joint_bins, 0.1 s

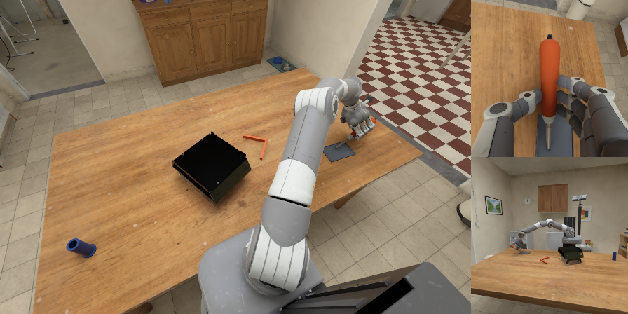R joints 43 65 -30 55 -20 56 118, 393 -744 80, -26 -49 -83, -97 12 23, 22, tips 0 -24 175, 30 21 178, 0 21 178, -30 23 177. Torso joints 673. Base. Camera 8 124 776, 56 -26 -79, -42 -91 0

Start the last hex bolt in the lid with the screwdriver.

126 126 127 132 128 126 130 12 128 128 128 128 128 128 128 128 128 128 128 128 128 128 128 128
